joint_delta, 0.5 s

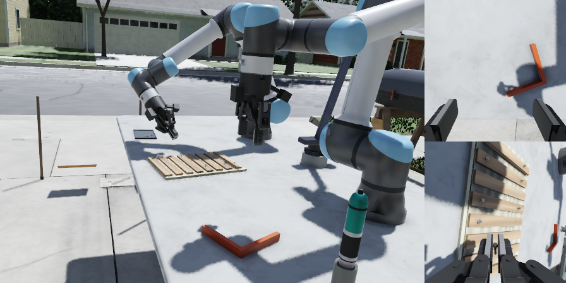R joints 1 27 98 94 52 -35, 553 -132 99, -43 60 -67, -23 64 73, 6. L joints -16 -11 117 107 90 -15, 480 399 231, 0 0 -100, -1 100 0, 85. Camera 846 1185 443, -31 -91 -26, -95 31 7

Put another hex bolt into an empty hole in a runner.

R563559460427404882494 L500500500500499500501
